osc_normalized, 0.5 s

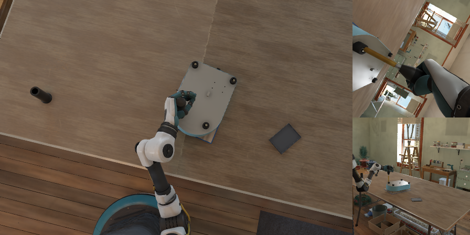R 542 -443 246, 23 -94 -25, 97 24 -4, 0, tips 15 44 121, 21 49 125, 5 47 123, -13 47 121, -27 52 109. Base. Camera 307 -311 1259, 18 -6 -98, -30 -95 0

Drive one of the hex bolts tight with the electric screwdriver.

[0.001, -0.017, 0.058, 0.000, 0.000, 0.000, 1.00, 0.000, 0.000, 0.000, 0.000, 0.000, 0.000, 0.000, 0.000, 0.000, 0.000, 0.000, 0.000, 0.000, 0.000, 0.000, 0.000, 0.000, 0.000]
